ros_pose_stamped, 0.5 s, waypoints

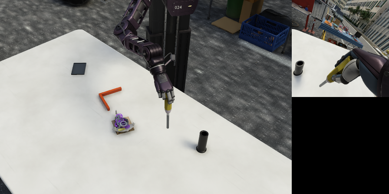R 676 -234 305, 14 16 -98, 99 5 15, 20, tips 13 14 105, 20 45 106, 6 48 106, -8 37 47, -18 35 43. Base. Camera 1576 -549 1164, -73 17 -66, 23 97 1
pose: {position: {x: 0.6756, y: -0.2336, z: 0.3052}, orientation: {x: -0.682, y: -0.723, z: -0.108, w: 0.004}}
gripper: {position: 0.0201}
thumb: {thumb_x: 0.0129, thumb_y: 0.0135, thumb_z: 0.1046}
index: {index_x: 0.0203, index_y: 0.0446, index_z: 0.1056}
middle: {middle_x: 0.0058, middle_y: 0.0480, middle_z: 0.1059}
ring: {ring_x: -0.0084, ring_y: 0.0366, ring_z: 0.0473}
little: {little_x: -0.0181, little_y: 0.0350, little_z: 0.0427}
base: {forward: 0.0000, left: 0.0000, turn_left: 0.000}

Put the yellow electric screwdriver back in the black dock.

pose: {position: {x: 0.6748, y: -0.2335, z: 0.3064}, orientation: {x: -0.682, y: -0.723, z: -0.108, w: 0.004}}
gripper: {position: 0.0051}
thumb: {thumb_x: 0.0131, thumb_y: 0.0294, thumb_z: 0.1017}
index: {index_x: 0.0195, index_y: 0.0406, index_z: 0.1037}
middle: {middle_x: 0.0046, middle_y: 0.0375, middle_z: 0.1006}
ring: {ring_x: -0.0084, ring_y: 0.0366, ring_z: 0.0470}
little: {little_x: -0.0178, little_y: 0.0345, little_z: 0.0430}
base: {forward: 0.0166, left: 0.0160, turn_left: 0.205}
